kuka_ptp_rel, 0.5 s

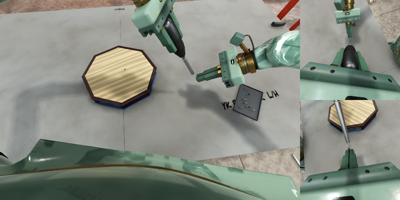R joints 106 59 -113 114 137 -44 131, 460 -135 116, 0 73 -68, 100 0 0, 2. L joints 107 30 -83 109 -97 75 -53, 462 -18 255, 0 -57 -82, -94 28 -19, 36. Torso joints 237. Base. Camera 172 8 489, 43 6 -90, 14 -99 0

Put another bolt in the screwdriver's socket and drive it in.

R: PTP_REL {A1 0.48, A2 -1.05, A3 0.02, A4 0.02, A5 -0.43, A6 0.47, A7 1.20}
R: GRIP(0.5)
L: GRIP(14.5)
